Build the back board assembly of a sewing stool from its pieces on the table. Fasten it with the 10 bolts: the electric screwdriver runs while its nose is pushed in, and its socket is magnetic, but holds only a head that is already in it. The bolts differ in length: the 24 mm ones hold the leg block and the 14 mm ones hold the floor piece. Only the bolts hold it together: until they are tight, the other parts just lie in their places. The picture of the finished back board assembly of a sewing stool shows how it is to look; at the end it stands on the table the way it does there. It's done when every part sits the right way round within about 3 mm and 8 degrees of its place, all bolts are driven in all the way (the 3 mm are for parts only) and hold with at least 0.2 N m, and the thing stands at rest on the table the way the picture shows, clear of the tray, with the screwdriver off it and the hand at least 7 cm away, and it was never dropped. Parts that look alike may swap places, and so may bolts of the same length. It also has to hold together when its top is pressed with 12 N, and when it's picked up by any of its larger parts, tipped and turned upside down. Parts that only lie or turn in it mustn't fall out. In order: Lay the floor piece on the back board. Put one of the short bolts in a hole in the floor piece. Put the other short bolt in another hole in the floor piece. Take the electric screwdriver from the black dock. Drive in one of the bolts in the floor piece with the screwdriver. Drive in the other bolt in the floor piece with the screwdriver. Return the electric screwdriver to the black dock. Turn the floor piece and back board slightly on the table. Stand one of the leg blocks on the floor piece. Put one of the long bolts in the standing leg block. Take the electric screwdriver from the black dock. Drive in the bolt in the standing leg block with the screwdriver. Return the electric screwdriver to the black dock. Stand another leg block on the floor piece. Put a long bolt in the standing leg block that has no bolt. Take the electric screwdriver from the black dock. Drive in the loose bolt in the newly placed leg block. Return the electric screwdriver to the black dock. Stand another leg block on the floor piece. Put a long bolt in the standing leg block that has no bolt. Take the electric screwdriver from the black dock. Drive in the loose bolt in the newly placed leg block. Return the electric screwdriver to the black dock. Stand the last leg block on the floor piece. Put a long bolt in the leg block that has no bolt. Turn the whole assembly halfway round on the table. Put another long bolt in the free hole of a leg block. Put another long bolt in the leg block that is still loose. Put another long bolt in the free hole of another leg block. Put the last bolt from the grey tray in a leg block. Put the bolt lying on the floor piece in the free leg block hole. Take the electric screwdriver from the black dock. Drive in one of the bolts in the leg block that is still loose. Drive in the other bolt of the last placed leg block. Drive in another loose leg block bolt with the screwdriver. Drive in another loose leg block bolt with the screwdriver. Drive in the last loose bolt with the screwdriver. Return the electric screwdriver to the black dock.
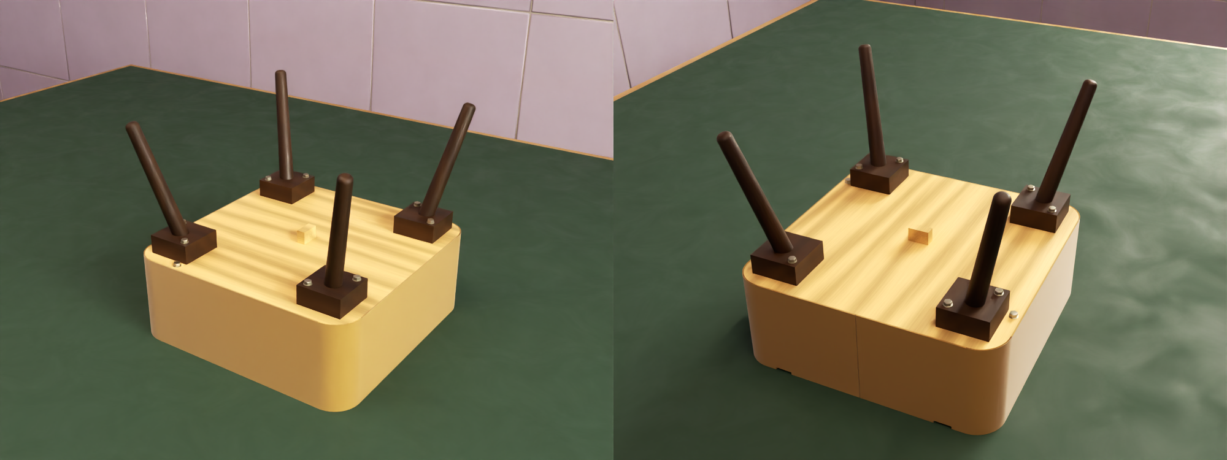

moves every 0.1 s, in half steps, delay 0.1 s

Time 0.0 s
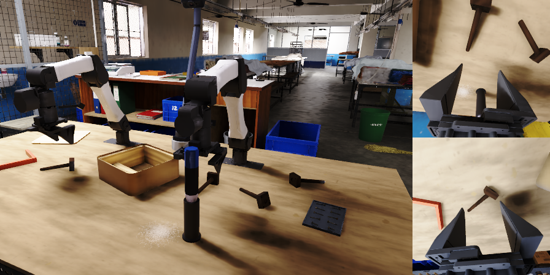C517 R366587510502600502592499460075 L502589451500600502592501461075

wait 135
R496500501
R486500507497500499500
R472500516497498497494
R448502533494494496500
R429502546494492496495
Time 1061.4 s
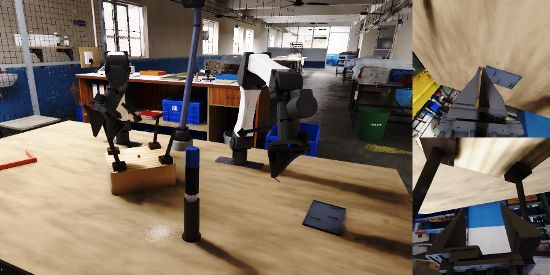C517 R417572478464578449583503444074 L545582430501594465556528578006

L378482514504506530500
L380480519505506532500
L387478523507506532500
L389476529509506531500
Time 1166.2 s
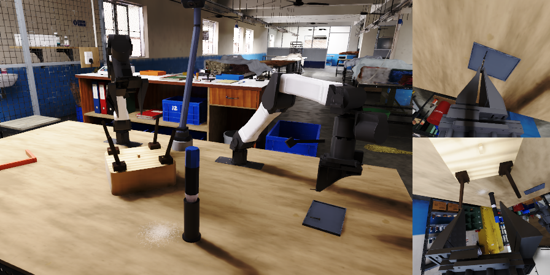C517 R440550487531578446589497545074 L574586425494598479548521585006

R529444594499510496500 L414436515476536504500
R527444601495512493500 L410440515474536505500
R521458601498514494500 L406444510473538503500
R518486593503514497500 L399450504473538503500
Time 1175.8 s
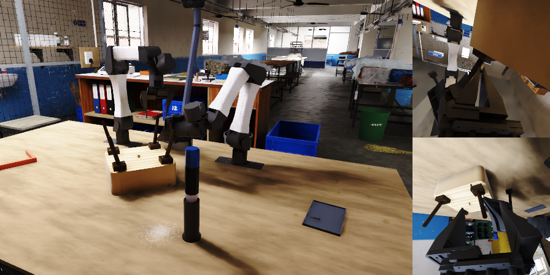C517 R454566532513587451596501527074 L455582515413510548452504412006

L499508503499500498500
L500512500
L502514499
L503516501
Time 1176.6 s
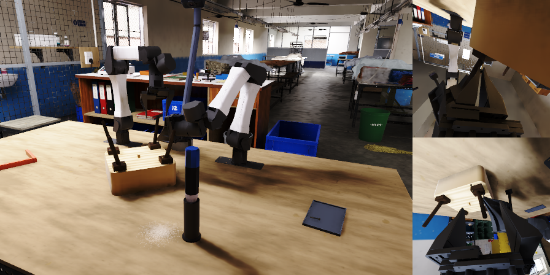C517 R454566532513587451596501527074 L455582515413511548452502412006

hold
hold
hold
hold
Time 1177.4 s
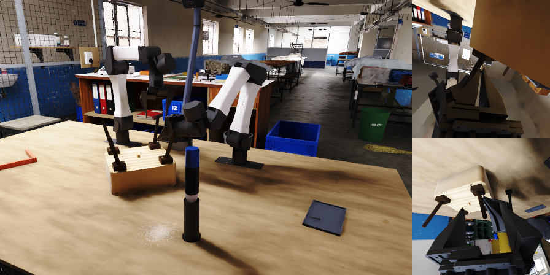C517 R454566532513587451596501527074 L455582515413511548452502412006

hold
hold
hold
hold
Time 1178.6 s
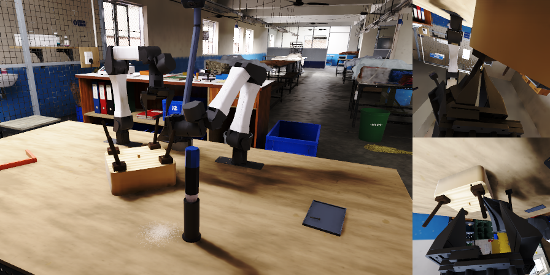C517 R454566532513587451596501527074 L455582515413511548452502412006

hold
hold
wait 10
L508518504504498494500
L510516503
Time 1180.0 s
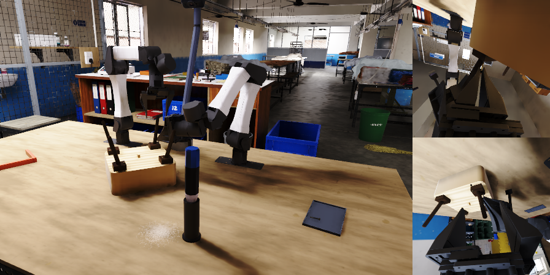C517 R454566532513587451596501527074 L455582515413511548452502412006

L511516502
hold
L511516502
L511514502
hold
L511516502
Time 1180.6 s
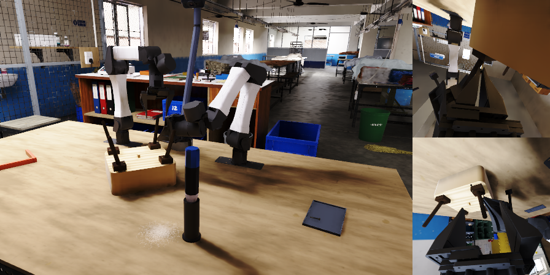C517 R454566532513587451596501527074 L455582515413511548452501412006

L511516502
hold
L511514502
hold
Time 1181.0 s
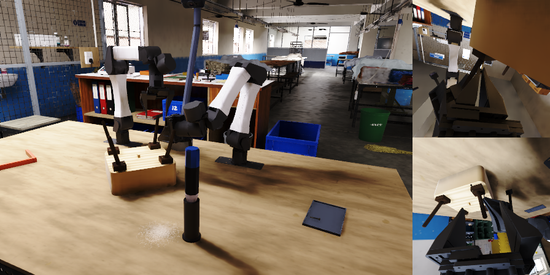C517 R454566532513587451596501527074 L456582514413511548452502412006

L506514504
L503514508
L502514506
L501514504
hold
L501514504
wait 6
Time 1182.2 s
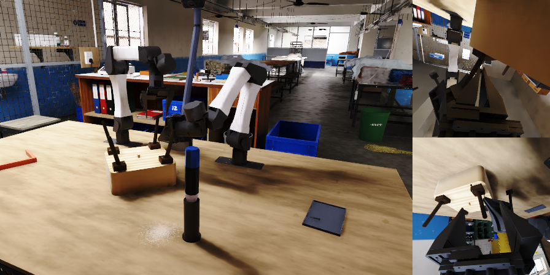C517 R454566532513587451596501527074 L456582515413511548452502412006

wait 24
L499512503502498495500
L496508501503498497500
L495506498501498497500
L494504496501496497500
L496504495
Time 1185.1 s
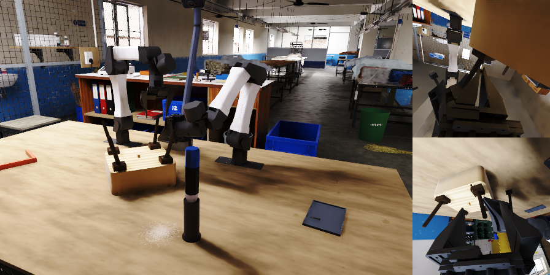C517 R454566532513587451596501527074 L455582515413511548452502412006

L502504495503498497500
L506508500
L511514507504500494500
L510516511506500494500
L510516516
L507514513506500494500
L506512511504500494500
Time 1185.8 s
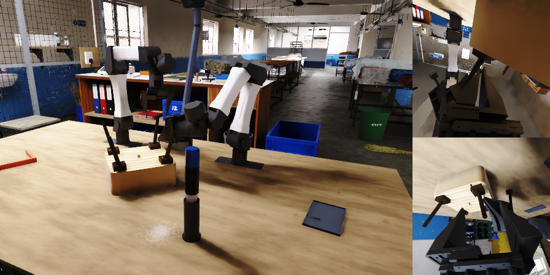C517 R454566532513587451596501527074 L456582515413511547453502412006

L502508506502500495500
L496506501501500497500
L495504498501498497500
L494504496
L495506493
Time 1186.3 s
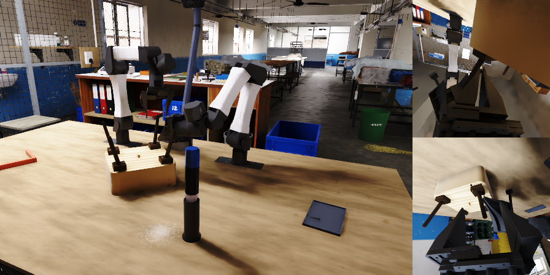C517 R454566532513587451596501527074 L455582515413511547453502412006

L499508490502498495500
L502508493
L504504494
L508508497
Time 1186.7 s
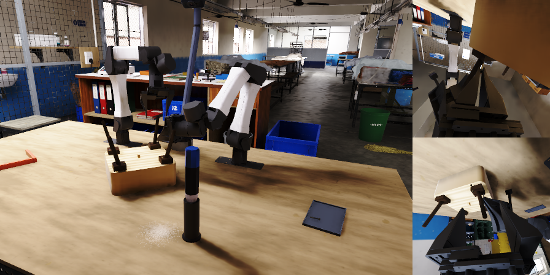C517 R454566532513587451596501527074 L455582514413511548452502412006

L514514504506500494500
L515516507
L513516512506500494500
L508516512
L505518507
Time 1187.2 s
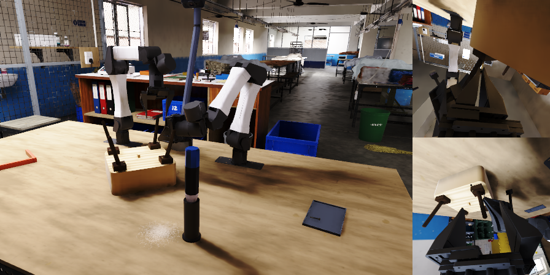C517 R454566532513587451596501527074 L456582515413511548452502412006

L501512502502498495500
L495508498501498497500
L496506495501498497500
L499504492501498497500
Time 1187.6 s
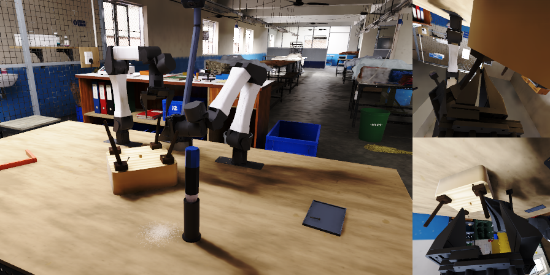C517 R454566532513587451596501527074 L456582515413511547452502412006

L502504495
L504506501503500497500
hold
L505506502
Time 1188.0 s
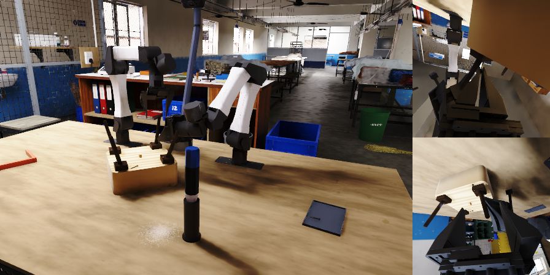C517 R454566532513587451596501527074 L456582514413511547453502412006

hold
hold
hold
hold
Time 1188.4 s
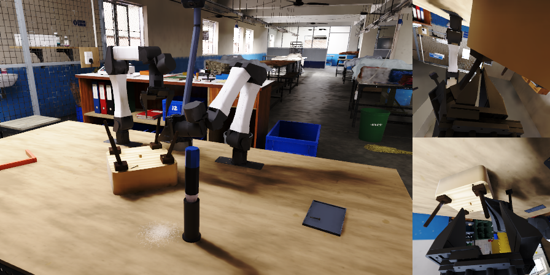C517 R454566532513587451596501527074 L456582514413511547453502412006

hold
hold
hold
hold
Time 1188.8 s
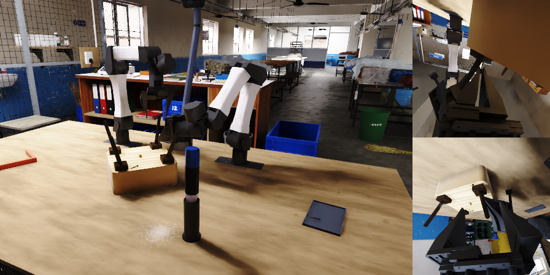C517 R454566532513587451596501527074 L456582514413511547453502412006

hold
hold
hold
hold
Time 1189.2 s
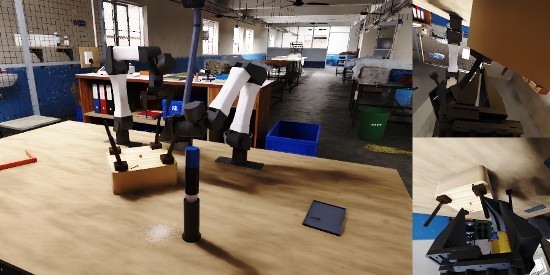C517 R454566532513587451596501527074 L456582514413511547453502412006

hold
hold
hold
hold
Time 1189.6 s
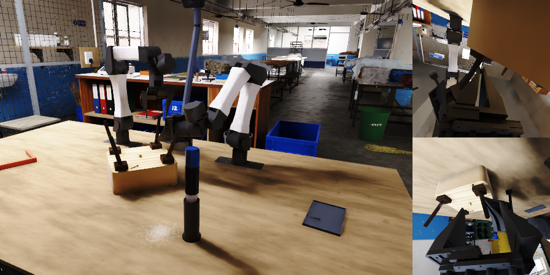C517 R454566532513587451596501527074 L456582514413511547453502412006

hold
hold
hold
hold
hold
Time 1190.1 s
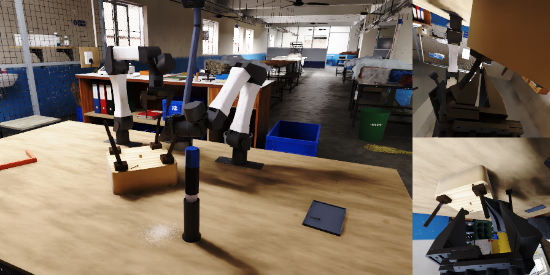C517 R454566532513587451596501527074 L456582514413511547453502412006

hold
hold
hold
hold
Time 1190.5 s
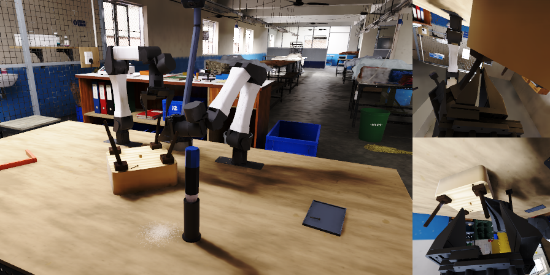C517 R454566532513587451596501527074 L456582514413511547453502412006

hold
hold
hold
hold
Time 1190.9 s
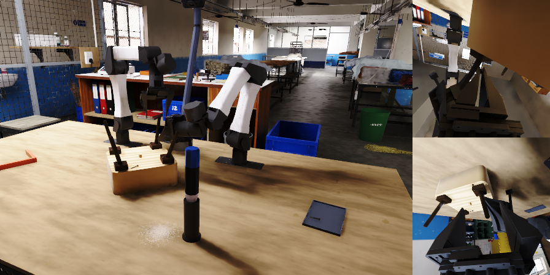C517 R454566532513587451596501527074 L456582514413511547453502412006

hold
hold
hold
hold
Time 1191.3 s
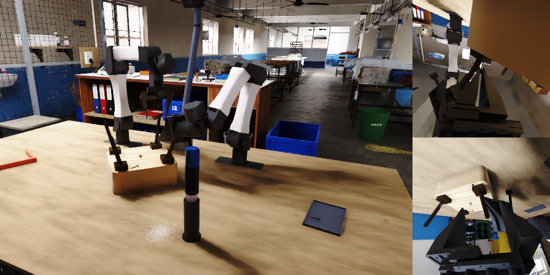C517 R454566532513587451596501527074 L456582514413511547453502412006

hold
L506512506504500494500
L509516514506500494500
L508516512
L505514509504498494500
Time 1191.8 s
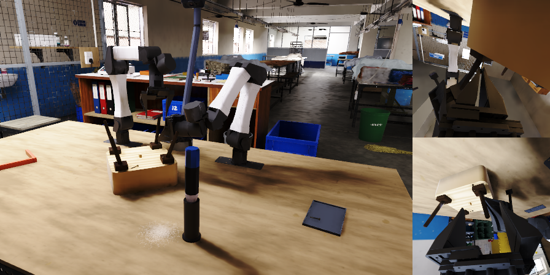C517 R454566532513587451596501527074 L456582515413511547452502412006

L501510502503498497500
L498506494501498497500
L499506492
L502508495502498495500
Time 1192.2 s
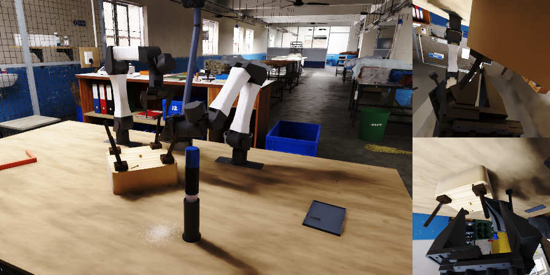C517 R454566532513587451596501527074 L455582514412510547453501412006

L506508498504498494500
L509510501504500494500
L510512505506500494500
L512514509
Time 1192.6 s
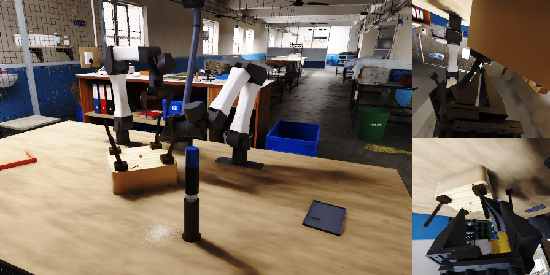C517 R454566532513587451596501527074 L456582514412510547453501412006

L512514511506500494500
L508512512
L506514511
L503514508
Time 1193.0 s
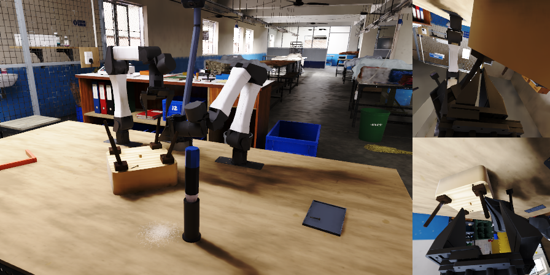C517 R454566532513587451596501527074 L456582515413510547453501412006

L499510504502500495500
L494504500501498497500
L494502494
L494502489500498500500
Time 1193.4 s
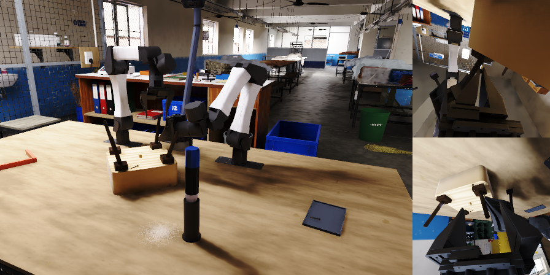C517 R454566532513587451596501527074 L456583515412511547453502412006

L495504487499498498500
L498506488501498496500
L502510493502498495500
L507514495
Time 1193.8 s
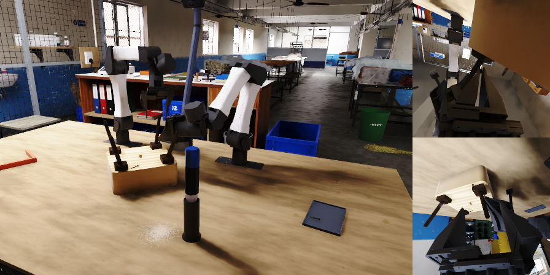C517 R454566532513587451596501527074 L456583515413511548452503412006

L507512502502498495500
L506514506
L505512507
L504508505501498497500
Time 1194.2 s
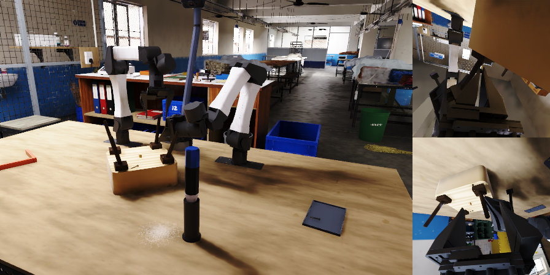C517 R454566532513587451596501527074 L456583515413511548452503412006

L501506502
L496504499500496500500
L496504495
L497502492500498500500
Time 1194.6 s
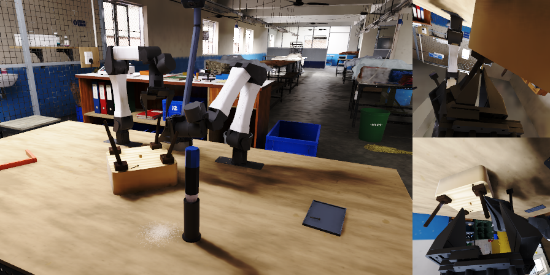C517 R454566532513587451596501527074 L456583515413511547453503412006

hold
hold
L496498495
hold
hold
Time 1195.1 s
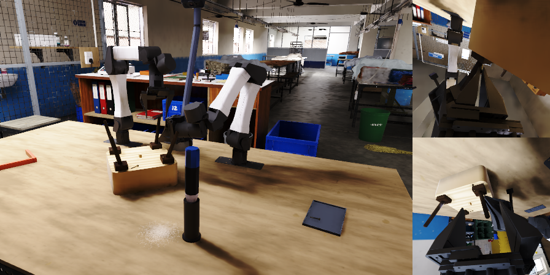C517 R454566532513587451596501527074 L456583515413511547453504412006

hold
hold
hold
hold
hold
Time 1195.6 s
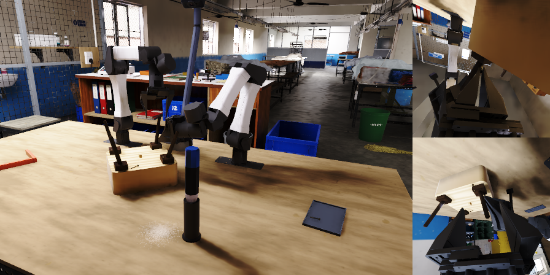C517 R454566532513587451596501527074 L456583515413511547453504412006

hold
hold
hold
hold
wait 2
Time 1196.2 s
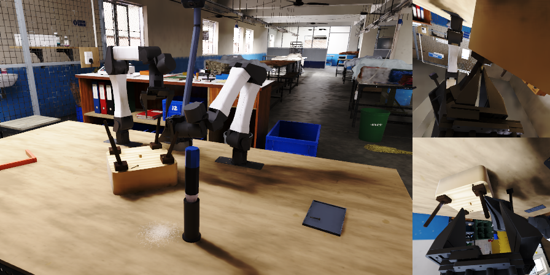C517 R454566532513587451596501527074 L456583515413511547453504412006

hold
hold
hold
hold
hold
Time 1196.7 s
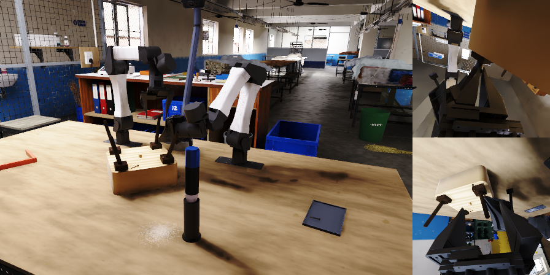C517 R454566532513587451596501527074 L456583515413511547453504412006

hold
hold
hold
hold
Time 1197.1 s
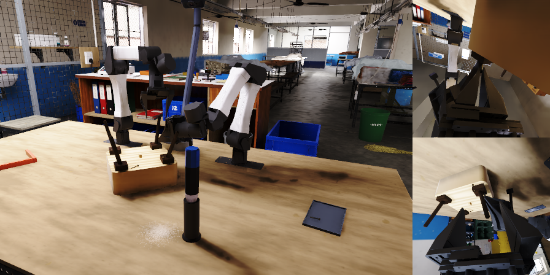C517 R454566532513587451596501527074 L456583515413511547453504412006

hold
hold
hold
hold
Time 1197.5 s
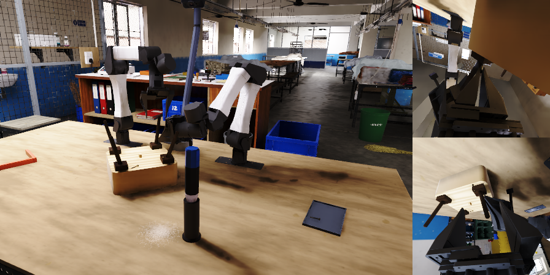C517 R454566532513587451596501527074 L456583515413511547453504412006

hold
hold
hold
hold
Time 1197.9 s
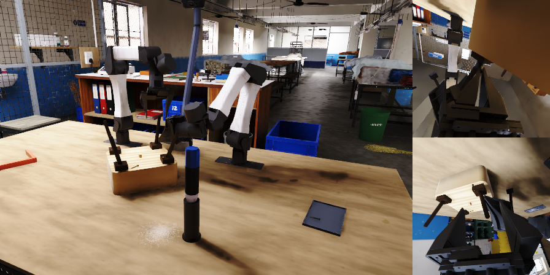C517 R454566532513587451596501527074 L456583515413511547453504412006

hold
hold
hold
hold
hold
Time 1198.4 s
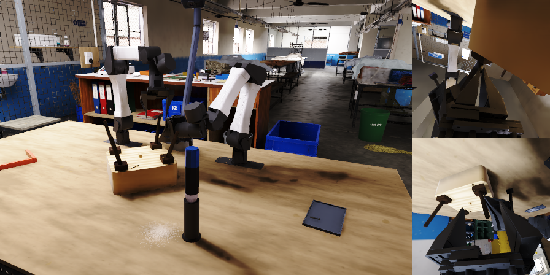C517 R454566532513587451596501527074 L456583515413511547453504412006

hold
L499502496
L501512504501500497500
L503520509501502497500
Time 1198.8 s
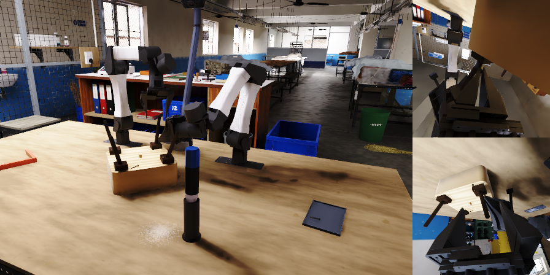C517 R454566532513587451596501527074 L456584515413511548452504412006

L503520509
L503516509500502500500
L501512508498504501500
hold
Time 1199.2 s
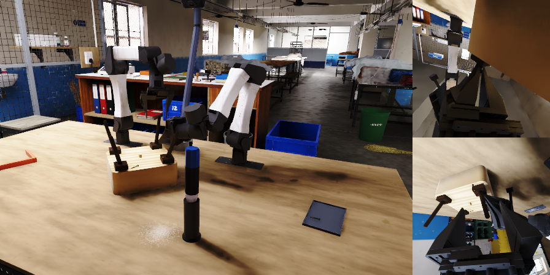C517 R454566532513587451596501527074 L456585516413511548452503412006

hold
L501504508501504502515
L501504508501504502505
hold
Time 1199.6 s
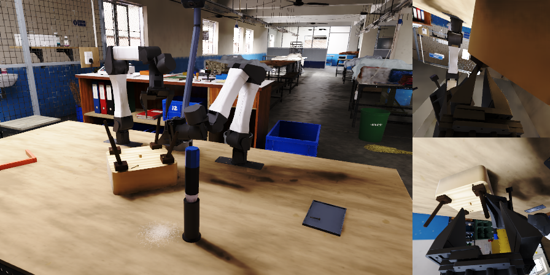C517 R454566532513587451596501527074 L456585515413510548452502412012

L503504508
L503504508
hold
hold
